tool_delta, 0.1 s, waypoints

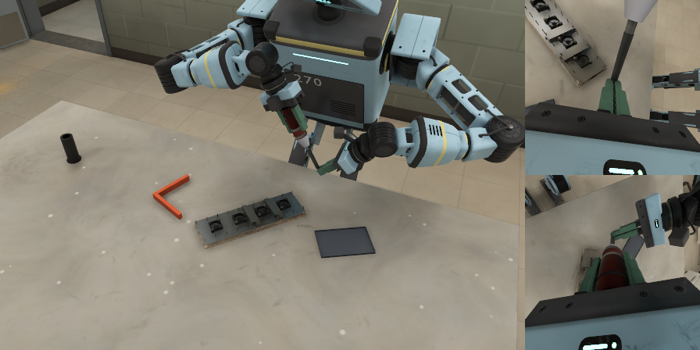R 92 677 1024, 46 86 -21, 71 -50 -51, 36. L 169 801 989, -65 70 28, 40 0 92, 2. Base. Camera 921, 0 64 77, 100 0 0

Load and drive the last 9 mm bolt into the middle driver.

R500500503500500500490 L497500501500502502498 B500500500
